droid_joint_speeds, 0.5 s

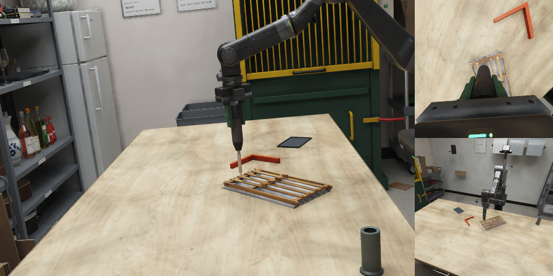R joints -2 53 56 0 71 59, 700 -38 968, 0 1 -100, -83 -55 0, 36. Torso joints 479. Base. Camera 612 1558 1312, 11 -97 -24, -99 -9 -11

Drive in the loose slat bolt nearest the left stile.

[0.00, 0.02, 0.01, 0.00, -0.03, 0.00, 0.76, 0.000, 0.000, 0.000, 0.000]
